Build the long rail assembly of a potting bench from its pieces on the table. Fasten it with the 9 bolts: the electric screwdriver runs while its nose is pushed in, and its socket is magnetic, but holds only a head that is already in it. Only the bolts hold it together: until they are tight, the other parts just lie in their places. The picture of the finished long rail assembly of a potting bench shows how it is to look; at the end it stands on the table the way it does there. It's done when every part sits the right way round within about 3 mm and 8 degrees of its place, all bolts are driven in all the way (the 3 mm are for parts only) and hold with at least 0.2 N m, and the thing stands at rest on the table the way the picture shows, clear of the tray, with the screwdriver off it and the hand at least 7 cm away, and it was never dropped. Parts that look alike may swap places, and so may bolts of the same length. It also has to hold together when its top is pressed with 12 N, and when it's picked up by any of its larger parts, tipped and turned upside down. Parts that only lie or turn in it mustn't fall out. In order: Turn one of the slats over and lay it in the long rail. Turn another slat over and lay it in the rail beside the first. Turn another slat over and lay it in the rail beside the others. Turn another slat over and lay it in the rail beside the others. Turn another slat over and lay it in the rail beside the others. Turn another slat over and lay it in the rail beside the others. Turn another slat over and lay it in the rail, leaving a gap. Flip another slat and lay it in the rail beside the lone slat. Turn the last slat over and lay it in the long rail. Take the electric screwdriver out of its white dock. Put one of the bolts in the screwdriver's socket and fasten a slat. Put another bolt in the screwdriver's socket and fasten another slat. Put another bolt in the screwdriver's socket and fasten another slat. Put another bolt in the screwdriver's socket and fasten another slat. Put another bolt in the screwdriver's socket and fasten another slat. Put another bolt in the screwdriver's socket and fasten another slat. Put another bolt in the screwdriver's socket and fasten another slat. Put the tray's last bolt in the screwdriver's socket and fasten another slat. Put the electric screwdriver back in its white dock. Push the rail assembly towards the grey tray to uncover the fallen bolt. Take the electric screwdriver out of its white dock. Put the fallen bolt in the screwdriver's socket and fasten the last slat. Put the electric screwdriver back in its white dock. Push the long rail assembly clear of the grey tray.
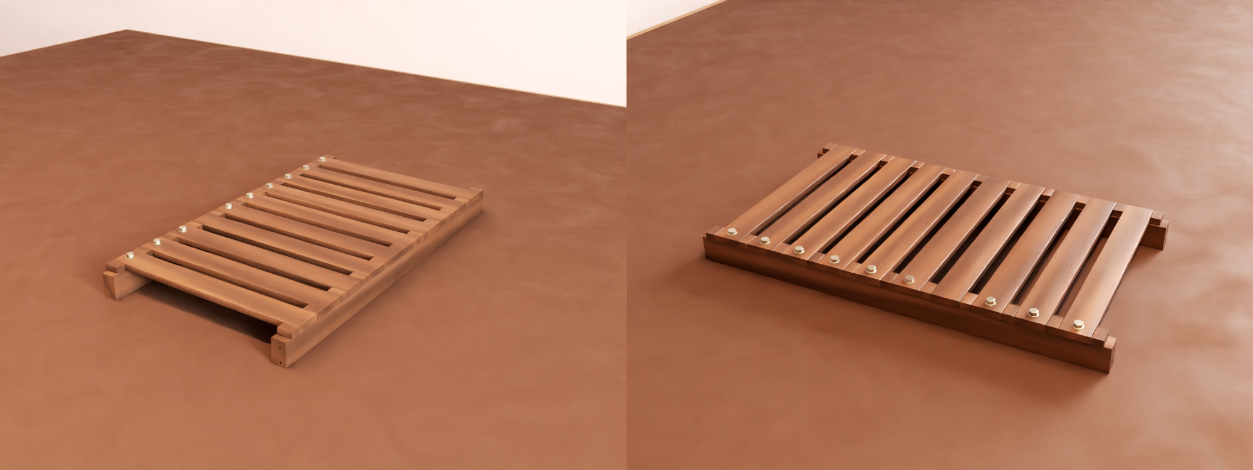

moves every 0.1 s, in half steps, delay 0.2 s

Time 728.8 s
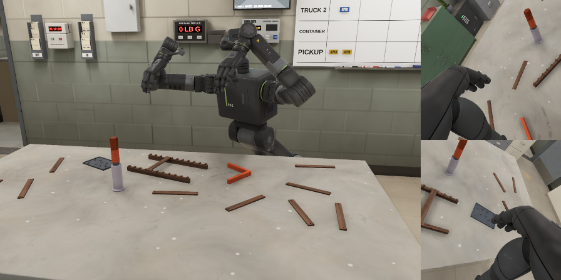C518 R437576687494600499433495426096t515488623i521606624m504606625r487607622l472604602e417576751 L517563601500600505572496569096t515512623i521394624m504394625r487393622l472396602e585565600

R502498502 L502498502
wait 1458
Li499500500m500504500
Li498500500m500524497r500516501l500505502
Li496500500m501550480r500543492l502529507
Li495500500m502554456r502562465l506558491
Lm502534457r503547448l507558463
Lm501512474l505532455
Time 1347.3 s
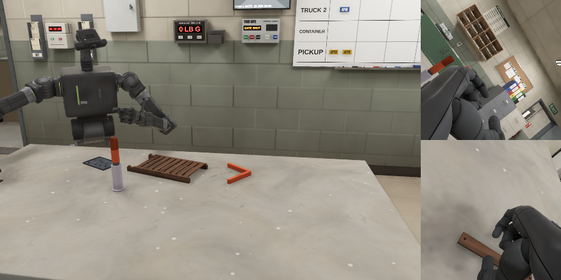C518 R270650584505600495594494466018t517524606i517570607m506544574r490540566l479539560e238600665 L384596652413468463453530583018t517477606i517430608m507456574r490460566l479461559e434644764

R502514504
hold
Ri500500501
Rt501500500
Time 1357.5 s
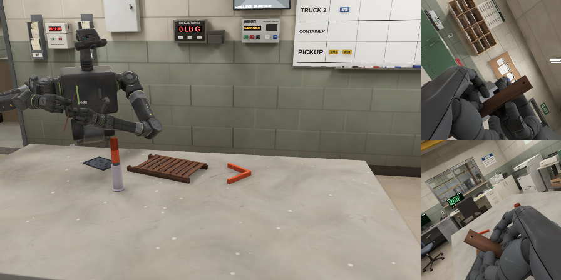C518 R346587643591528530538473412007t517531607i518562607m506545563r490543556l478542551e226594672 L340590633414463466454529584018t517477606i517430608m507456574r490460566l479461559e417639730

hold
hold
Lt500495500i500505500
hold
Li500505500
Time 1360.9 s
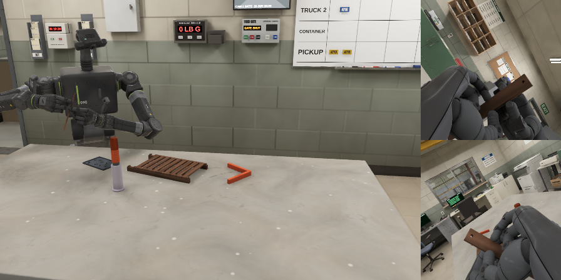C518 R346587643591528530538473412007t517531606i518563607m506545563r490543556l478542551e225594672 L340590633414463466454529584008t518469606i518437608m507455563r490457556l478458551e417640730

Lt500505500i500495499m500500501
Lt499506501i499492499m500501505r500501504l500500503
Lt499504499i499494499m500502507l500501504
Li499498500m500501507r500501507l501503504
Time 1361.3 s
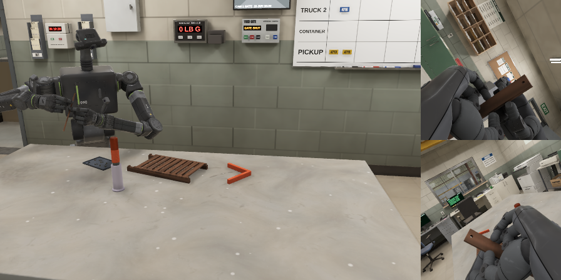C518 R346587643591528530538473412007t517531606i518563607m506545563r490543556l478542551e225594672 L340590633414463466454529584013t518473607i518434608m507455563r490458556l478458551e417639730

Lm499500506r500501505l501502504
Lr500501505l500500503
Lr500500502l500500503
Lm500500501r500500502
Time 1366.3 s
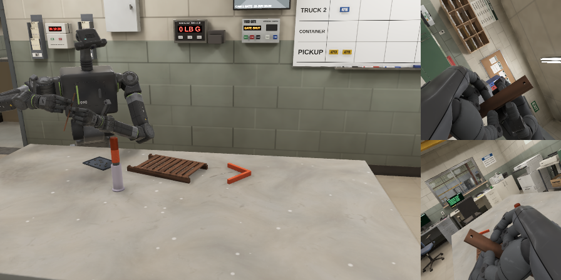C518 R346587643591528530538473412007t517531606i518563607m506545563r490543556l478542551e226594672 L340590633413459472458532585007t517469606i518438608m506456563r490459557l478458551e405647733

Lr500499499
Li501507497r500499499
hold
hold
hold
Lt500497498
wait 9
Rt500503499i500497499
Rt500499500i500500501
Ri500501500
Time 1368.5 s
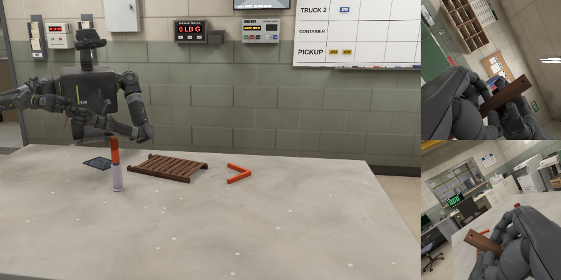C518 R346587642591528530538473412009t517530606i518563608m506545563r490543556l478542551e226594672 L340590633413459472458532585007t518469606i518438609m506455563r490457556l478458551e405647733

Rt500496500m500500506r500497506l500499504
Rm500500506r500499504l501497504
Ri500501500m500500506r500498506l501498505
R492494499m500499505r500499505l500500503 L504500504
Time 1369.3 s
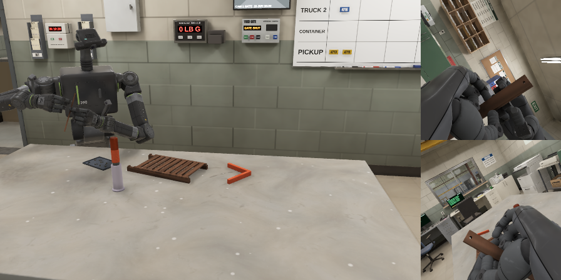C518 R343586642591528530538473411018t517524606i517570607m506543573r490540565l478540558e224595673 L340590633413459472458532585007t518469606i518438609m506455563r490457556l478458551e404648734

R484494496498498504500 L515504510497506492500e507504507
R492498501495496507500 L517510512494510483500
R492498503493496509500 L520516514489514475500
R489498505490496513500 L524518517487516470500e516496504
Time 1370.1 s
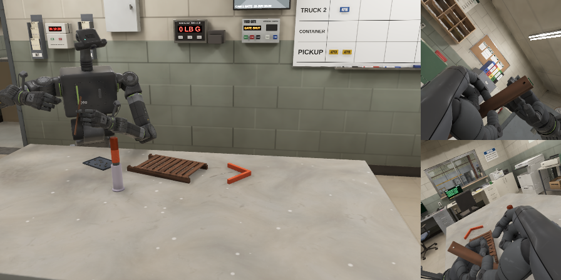C518 R334585639587539531544471415018t517524606i517570608m506543574r490540566l478539559e221594676 L347596638403479487478547586007t517469606i518438609m506455563r490457556l478458551e409648736

R485500504486494518500 L524516519488518468500
R485500504486492518500 L524514519488518468500
R487502505488492517500 L524516519488518468500
R488502503488492517500 L524514517488518468500
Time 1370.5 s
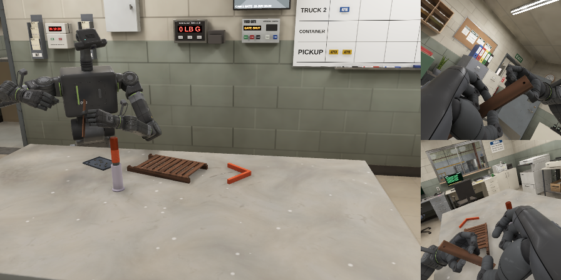C518 R329586638579553531552469420018t517524606i517570608m506543574r490540566l478539559e221593676 L352602642400501501501557582007t517469606i518438609m506455563r490457556l478458551e416644735

R487502505488492517500 L522514519488518468500
R487500505486492516500 L520514518488518468500
R485500504486494516500 L520516518488518468500
R485500504488494517500 L520516520488518468500
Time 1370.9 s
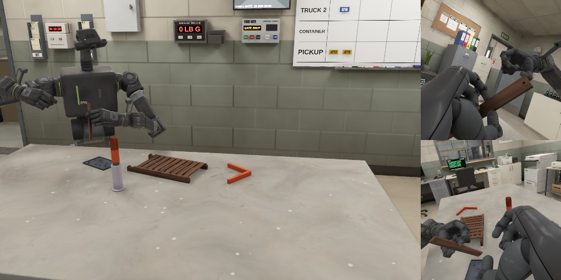C518 R326588638570564530560469427018t517524606i517570608m506543574r490540566l478539559e222591675 L357607646404524512525561575007t517469606i518438609m506455563r490457556l478458551e422638732

R485502504488494519500e500484496 L520518520488518468500
R485504504488492519500 L522516521488518468500
R484502502486492516500 L522514519490518469500
R486500502486492516500 L522514519488518468500
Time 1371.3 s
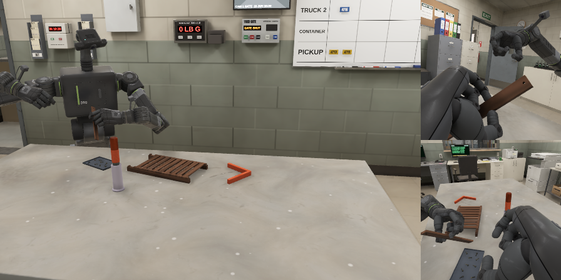C518 R321588638560575527567470432018t517524606i517570608m506543574r490540566l478539559e222589674 L362612650414547521548559566007t517469606i518438609m506455563r490457556l478458551e427631729

R485502504486492516500 L520516520488518466500
R487502507488492517500 L520516520488516468500e517462492
R487502505488494517500 L520516520488516468500
R487500505488494517500 L520518520488518468500
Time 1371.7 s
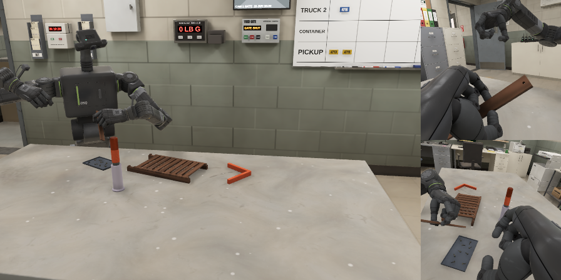C518 R317589637549584522574472439018t517524606i517570608m506543574r490540566l478539559e222587674 L368617654430567526568550553007t517469606i518438609m506455563r490457556l478458551e431625727

R487504505488492519500 L518520522488518468500
R487502505486492518500 L518518520488518468500
R487502505486492516500 L516518520488518468500t500497499
R487502507488494517500 L516518522488518468500
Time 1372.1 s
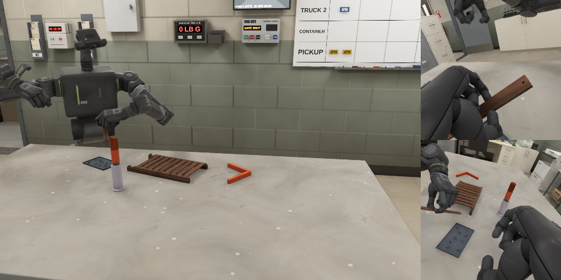C518 R313590637537591517581477445018t517524606i517570608m506543574r490540566l478539559e223585673 L373622657451583527584537540007t517469606i518438609m506455563r490457556l478458551e434618726

R487502507488494517500 L518518522488518468500i501507496
R489502507486492516500 L520520522490518469500t500497498
R487502505486492516500 L518520522490518469500
R487504505488494519500 L518520522488518468500
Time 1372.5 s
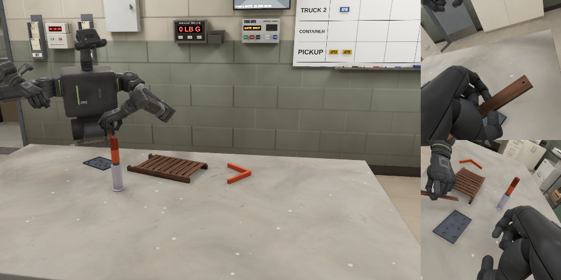C518 R310591637526596510586482451018t517524606i517570608m506543574r490540566l478539559e224583672 L378626661475594524595519526008t517469606i518438608m506455563r490457556l478458551e436614725

R487504505488494517500 L518520522487516470500
R487502505488492517500 L519520524488516468500
R487502505490494515500 L518520522488518468500
R491502505493496511500 L514518520489516473500
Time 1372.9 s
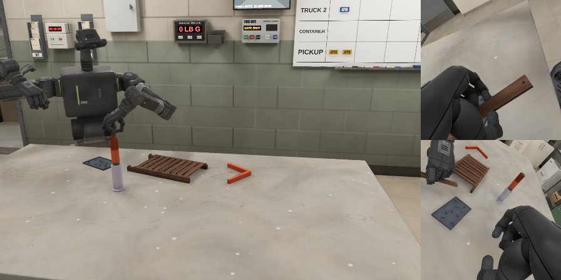C518 R306591636513599501590489457018t517524606i517570608m506543574r490540566l478539559e225582672 L383631664499598517599498513007t518469606i518438608m506455563r490457556l478458551e438611725

R496502504493496507500 L510514517492512481500
L507506513495506489500i501506497
R500498502
hold
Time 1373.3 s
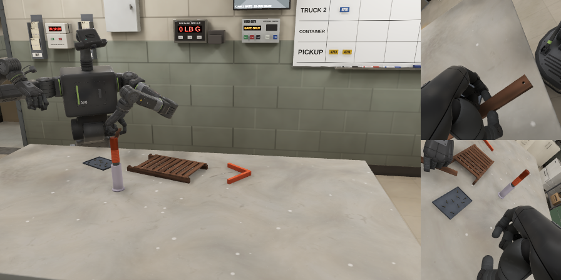C518 R304592636505600496592494461018t517524606i517570608m506543574r490540566l478539559e225581671 L387635667520598509598480503007t518469606i518438608m506455563r490457556l478458551e440609726

hold
L500498502500500500500
hold
B500501499
B502507494
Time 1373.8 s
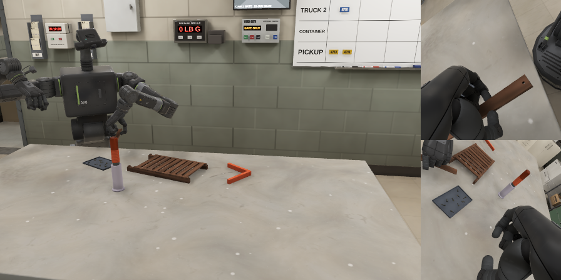C518 R304592636505600495592494462018t517524606i517570608m506543574r490540566l478539559e225581671 L387635668522597508598478502008t518469606i518438608m506455563r490457556l478458551e440609726

B505516487
R508496503500500502500 B508526479
R510496503 B511535473
B514544466
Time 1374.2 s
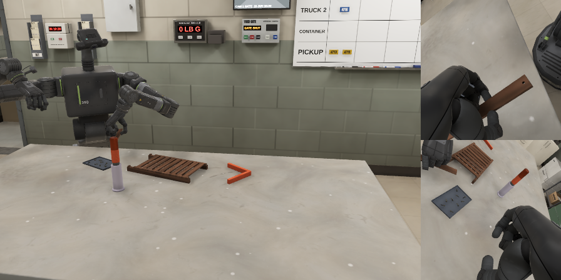C518 R304592637505600495591494459018t517524606i517570608m506543574r490540566l478539559e227581673 L389635667522597507597478500008t518469606i518438608m506455563r490457556l478458551e443609725

B516550459
B518555454
B519560452
Lt500496498 B521564449
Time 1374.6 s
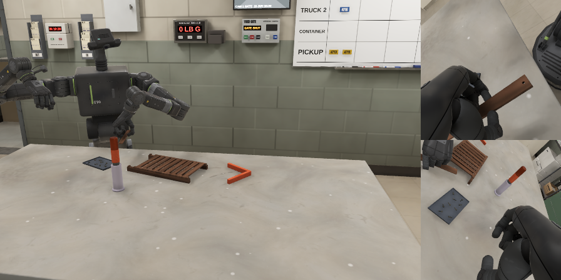C518 R311592641503600495586494450018t517524606i517570608m506543574r490540566l478539559e237581684 L399635662522597505597478489008t518469606i518438608m506455563r490457556l478458551e457609714

L504498500 B522566447
Li501506498 B522566446
B522564447
B521562449
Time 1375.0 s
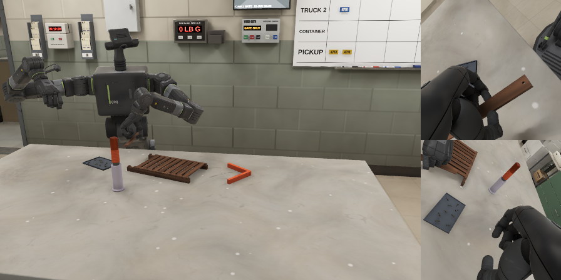C518 R321592646503600494578494437018t517524606i517570608m506543574r490540566l478539559e253581700 L410635652523597502594478474008t518469606i518438608m506455563r490457556l478458551e475609696

B519559453
Li501507497 B517554457
B515547462
B513539468
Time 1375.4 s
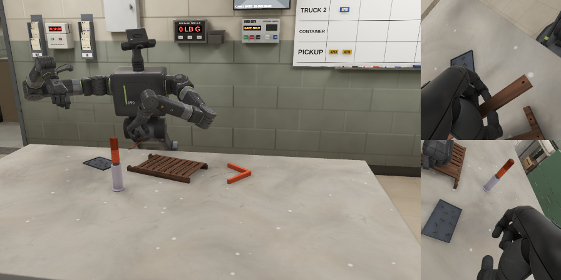C518 R330592648502600494567494426018t517524606i517570608m506543574r490540566l478539559e272581712 L420635642523597498589478461008t518469606i518438609m506455563r490457556l478458551e490609675

B510531475
B507523482
B504513490
hold
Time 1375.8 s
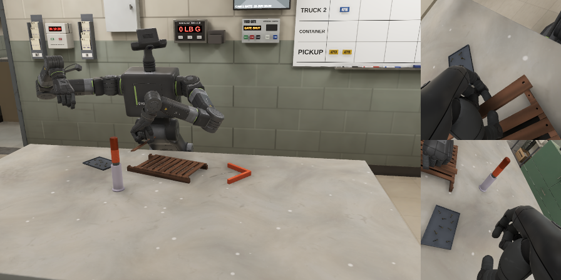C518 R336592649501600494560495420018t517524606i517570608m506543574r490540566l478539559e285581719 L425635634523597496585478453007t518469606i518438609m506455563r490457556l478458551e499609659

hold
hold
hold
hold
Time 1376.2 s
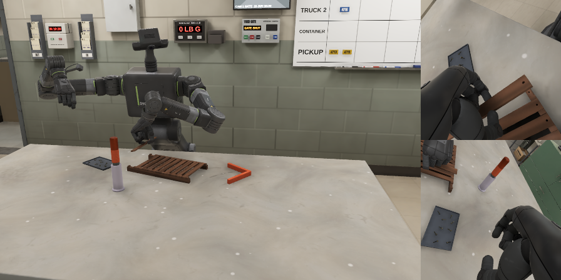C518 R336592649501600494559494420018t517524606i517570608m506543574r490540566l478539559e287581720 L425635634523597496585478452007t518469606i518438609m506455563r490457556l478458551e500609657

hold
hold
hold
hold
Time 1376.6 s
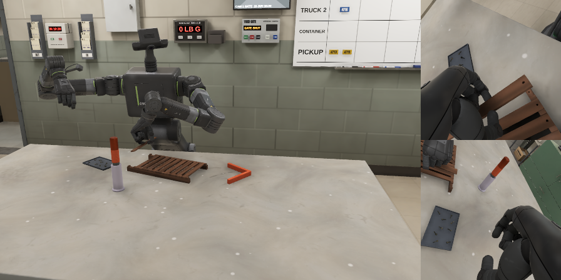C518 R337592649501600494560494420018t517524606i517570608m506543574r490540566l478539559e287581720 L425635634523597496585478452007t518469606i518438609m506455563r490457556l478458551e500609657

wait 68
Li501506497
hold
hold
hold
hold
hold
hold
hold
hold
hold
L502502502
L500518500498502502500
L498534500496502502500
L498550500494502501500
L496556498494502503500
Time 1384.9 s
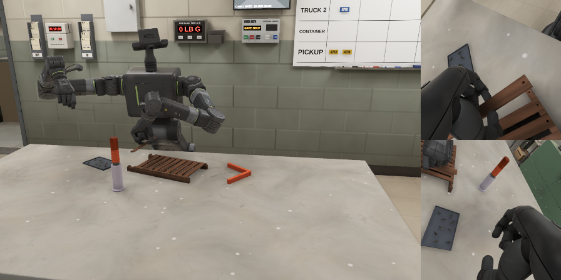C518 R337592649501600494560494420018t517524606i517570608m506543574r490540566l478539559e287581720 L425636633522597495585478452007t518469606i518438608m506455563r490457556l478458551e500610657

L496556498494504503500
L496548500
L498536502
L500522502
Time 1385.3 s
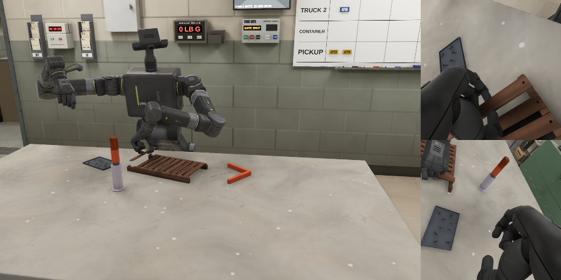C518 R337592649501600494560494420018t517524606i517570608m506543574r490540566l478539559e287581720 L423648632521597491584477451007t518469606i518438608m506455563r490457556l478458551e501615660

L500510502
L500502502
L500500502
L498500504
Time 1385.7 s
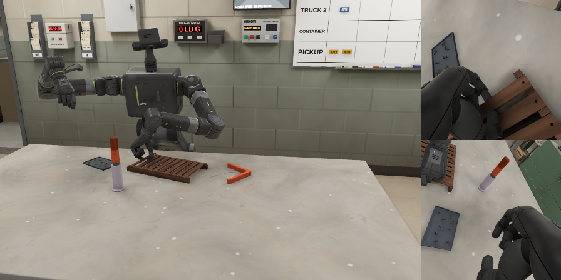C518 R337592649501600494560494420018t517524606i517570608m506543574r490540566l478539559e287581720 L423653632521597490584477451007t518469606i518438608m506455563r490457556l478458551e501618661

L498500504500500502500
L500500504
L499500506502500502500
L499500506502500502500
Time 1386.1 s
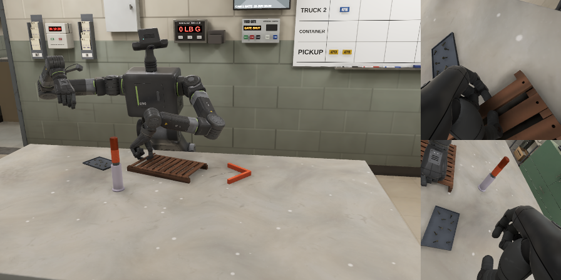C518 R337592649501600494560494420018t517524606i517570608m506543574r490540566l478539559e287581720 L422653633521597490584477451007t518469606i518438608m506455563r490457556l478458551e501618661

L500500504504500502500t500496498i501506497
L500500502504500504500i501505498
Lt501496499
Li501504499
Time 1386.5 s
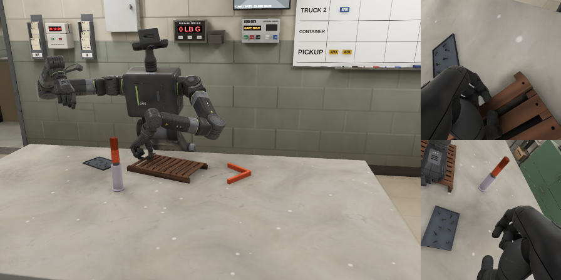C518 R337592649501600494560494420018t517524606i517570608m506543574r490540566l478539559e287581720 L422654633519598491584479451004t517468605i518442607m506455563r490457556l478458551e501619661

L498500500
L498500498
hold
Lt499498499i500503499
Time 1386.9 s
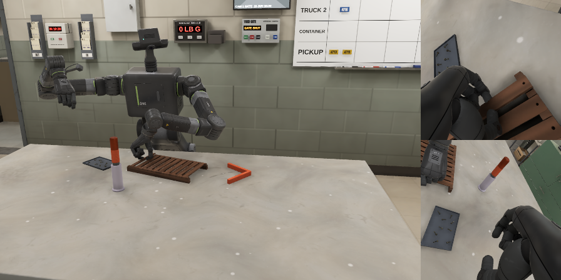C518 R337592649501600494560494420018t517524606i517570608m506543574r490540566l478539559e287581720 L422654633518598492585481450003t518467606i519442607m506455563r490457556l479458551e501619661

L500502502t500499500i500501500
Lt500501500i500499500
Lt500502500i500498500
Lt500503501
Lt500504501i500497499
Lt499506501i499494500m500501503r500501502l500501502
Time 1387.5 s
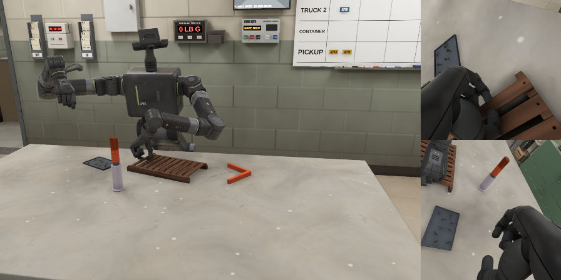C518 R337592649501600494560494420018t517524606i517570608m506543574r490540566l478539559e287581720 L422654633518598492585481450005t519468606i519441608m506455563r490457556l479458551e501619661

Lt499506501m500501506r500502506l500501504
Lt498506501r500502508l500501504
Lt498505502i499498500m500500506r500502506l500501505
L504496498t498507502i499497500m500500505r500501504l500501504
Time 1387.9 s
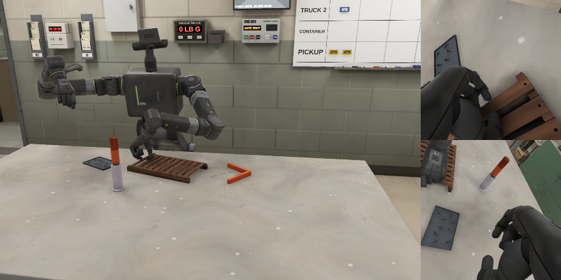C518 R336592649501600494560494420018t517524606i517570608m506543574r490540566l478539559e287581720 L421654633518598492585481450011t518472605i518435607m506456566r490458558l479459553e501619661

L502484500m500501505r500500503l500501503
L500470502500500500500t499506502l500501502
L502462502t500499500
L504464500t501496499
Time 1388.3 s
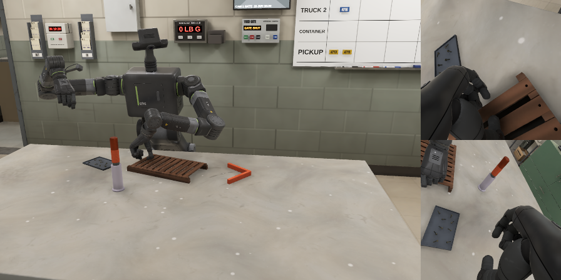C518 R337592649501600494560494420018t517524606i517570608m506543574r490540566l478539559e287581720 L421653633518598492585481450019t516478607i517432608m506456573r490460565l479460559e501618661

L504478500t501495499
hold
hold
hold
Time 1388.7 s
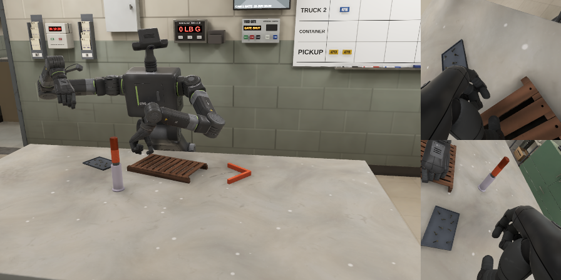C518 R337592649501600494560494420018t517524606i517570608m506543574r490540566l478539559e287581720 L421647633518598492585481450016t517476606i517432608m506457574r490460566l479461560e501616660

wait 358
R502492502 L502492502
R504476504e507500491 L502476502e493484505
R504456504498500500500 L502456502e488468515
R504444504e517478490 L502444502498500500500e486452520
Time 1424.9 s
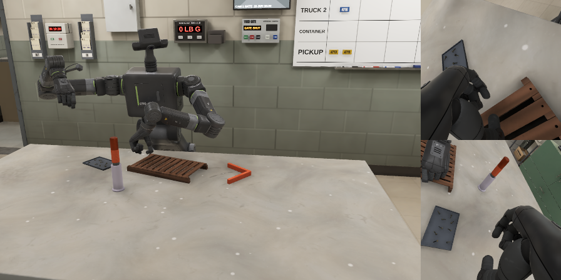C518 R336591649501600494560494420018t517524606i517570608m506543574r490540566l478539559e287581720 L422646633518598492585480450015t517474606i517432608m506457574r490460566l479461560e500616659

R502442504e520478486 L502444502e486450520
R502450500e520476486 L502448500e486450520
R500456498 L500456500e486456520
R502470498e518488488 L502472500502500500500e488470519
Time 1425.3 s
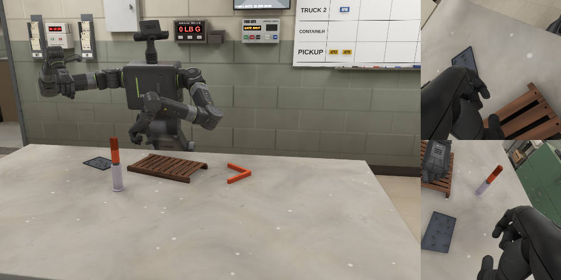C518 R337579650502600493560493420018t517524606i517570608m506543574r490540566l478539559e290577718 L421634633518598492584480450015t517474606i517432608m506457574r490460566l479461560e498607662

R502486498
R504500498502500500500e512514487
R502500500 L502500500e496506502
hold
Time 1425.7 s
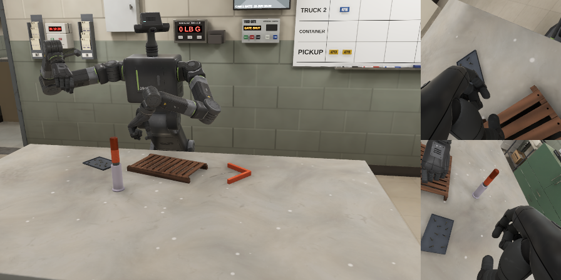C518 R337575649501600493559494420018t517524606i517570608m506543574r490540566l478539559e293574716 L421630633518598493584481450015t517474606i517432608m506457574r490460566l479461560e496601666

hold
hold
hold
hold
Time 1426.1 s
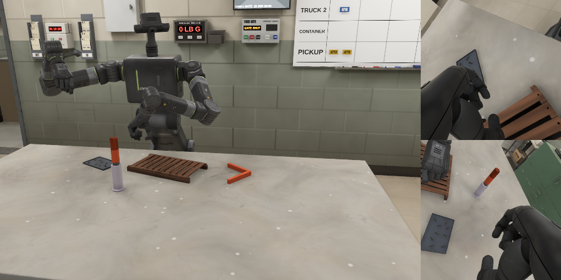C518 R337575649501600494560494420018t517524606i517570608m506543574r490540566l478539559e294575715 L421630633518598493585481450015t517474606i517432608m506457574r490460566l479461560e495602666

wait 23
L502496500502498502500t500501500i500499500
R502500502 L503494494505494505500
L503490488511488507500t500503500i500497500
R502500500 L504486482519482512500
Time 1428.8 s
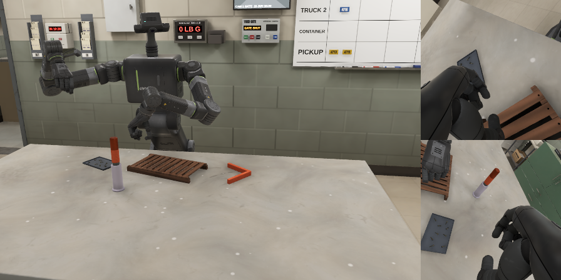C518 R337575649501600494560494420018t517524606i517570608m506543574r490540566l478539559e294575715 L421630633517598494585482451016t517474606i517431608m506457574r490460566l479461560e495602666

R502502500 L505484478522478515500t499504500i499496500
R504504502 L507484477524476515500
R504504504t500501500i500499500 L507484477526474515500t499504500i499496500
R504502502t500504499i500497499m500500498r500500499l501500499 L507484477526474515500t500504500
